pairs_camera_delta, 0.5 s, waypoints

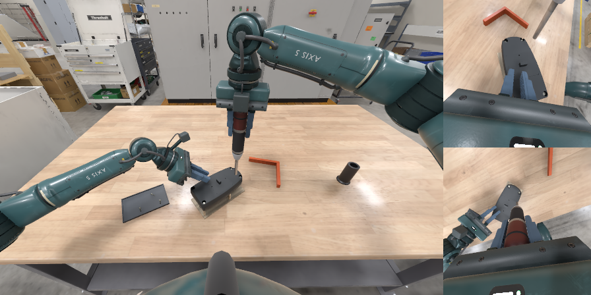R 46 -42 424, 0 77 63, 99 11 -13, 34. L -54 95 537, 74 44 51, 21 57 -79, 15. Base. Head 0 39. Camera 1275, 0 -78 -63

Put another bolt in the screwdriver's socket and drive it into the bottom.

R: position x=-67 y=+27 z=-76 rotation rx=+0.1 ry=+0.4 rz=+0.3 grip=-34 | L: position x=-55 y=-18 z=-22 rotation rx=-30.8 ry=-29.7 rz=-12.2 grip=-6
